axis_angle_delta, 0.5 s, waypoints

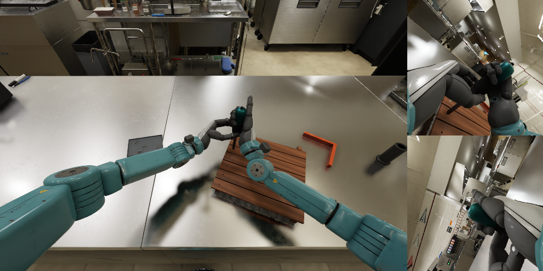R 598 -76 228, 47 79 41, 87 -50 -3, 0, tips 66 96 78, 20 30 82, 5 25 66. L 570 -115 152, -9 -99 7, -100 9 1, 27, tips 15 -26 124, 22 -69 125, 4 -67 125. Base. Head 0 48. Camera 151 0 591, 67 0 -74, 0 -100 0

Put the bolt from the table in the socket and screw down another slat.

right position: 0.0 -0.1 -0.3; rotation: 0.48 0.29 0.83 0.2; thumb: -0.1 0.0 0.2; index: 0.1 0.0 -1.2; middle: 0.1 0.4 -0.6
left position: 0.0 0.0 -0.2; rotation: -0.41 -0.89 -0.19 0.2; gripper: 1.2; thumb: 0.4 -3.5 -1.5; index: -0.2 2.6 -1.0; middle: 0.1 1.2 -0.5
base: 0.0 0.0 0.0
